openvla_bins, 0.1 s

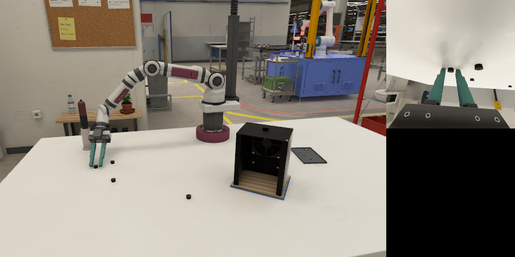R -384 139 1040, 3 88 -47, 100 -2 3, 25. Camera 497, -1 -94 -34

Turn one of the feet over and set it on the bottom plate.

128 128 128 128 128 128 0
